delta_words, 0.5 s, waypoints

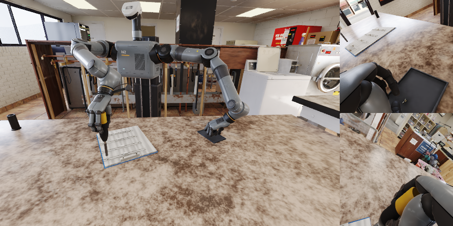R -270 311 580, 0 100 -4, -29 -4 -96, 27, tips 17 27 123, 26 71 125, 6 70 124, -14 42 56. L 262 463 802, 2 97 26, 100 -4 5, 1, tips 17 -34 108, 25 -59 109, 6 -44 75, -13 -40 67. Base. Camera 1245, 1 38 92, 100 -2 0

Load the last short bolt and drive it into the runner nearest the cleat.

R up 1 close 15t504533487i500483495m499484493r500500500 L left 2 down 12 away 6 tipaway 0t500500500i500500500m500500500r500500500
